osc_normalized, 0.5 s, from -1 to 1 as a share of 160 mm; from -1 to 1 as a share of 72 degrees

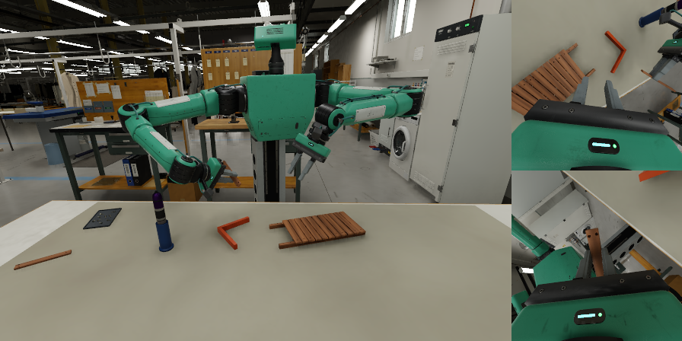R 389 -283 180, -47 80 -38, -19 -51 -84, 20. L 542 -86 226, -3 -51 -86, -69 -61 39, 32. Base. Camera 1267 -374 515, -92 19 -33, 22 98 -4

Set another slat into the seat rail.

[0.267, 0.383, 0.255, 0.144, 0.501, -0.176, 0.99, -0.097, 0.067, 0.436, -0.192, -0.169, -0.212, 0.42, 0.000, 0.000, 0.000]
